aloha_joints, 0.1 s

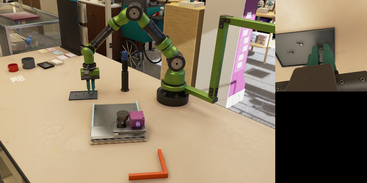R joints 41 36 -7 100 -5 52 53, 303 -312 27, 1 3 -100, -87 50 1, 12. Camera 991 820 658, -60 -67 -44, -75 66 2
[0.719, 0.631, -0.122, 1.753, -0.095, 0.907, 0.927, 0.13]

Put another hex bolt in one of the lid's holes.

[0.841, 0.639, -0.045, 1.710, -0.024, 1.015, 0.771, 0.13]
